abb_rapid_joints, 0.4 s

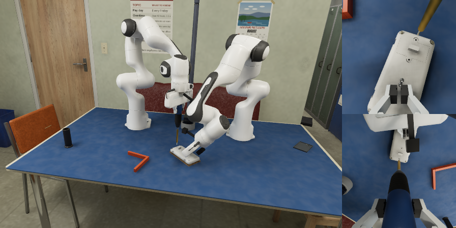R joints 30 -13 19 144 6 48 -15, 350 -25 261, 1 0 -100, 87 -50 0, 37. L joints 9 25 24 137 66 33 36, 419 46 57, -26 -59 -77, -92 40 0, 5. Camera 1489 128 681, -92 -16 -36, -18 98 2
T_ROB_R: MoveAbsJ [30.5,-13.3,18.6,144.2,5.7,48.1,-15.2], vmax, fine, tool0;
T_ROB_R: g_MoveTo 36.9;
T_ROB_L: MoveAbsJ [8.8,24.8,24.3,137.1,66.2,32.9,36.0], vmax, fine, tool0;
T_ROB_L: g_MoveTo 5.0;

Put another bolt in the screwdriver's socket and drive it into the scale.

T_ROB_R: MoveAbsJ [30.3,-11.8,19.0,144.4,5.2,46.4,-14.6], vmax, fine, tool0;
T_ROB_R: g_MoveTo 26.9;
T_ROB_L: MoveAbsJ [9.0,26.8,24.1,136.2,66.2,32.2,34.9], vmax, fine, tool0;
T_ROB_L: g_MoveTo 7.5;
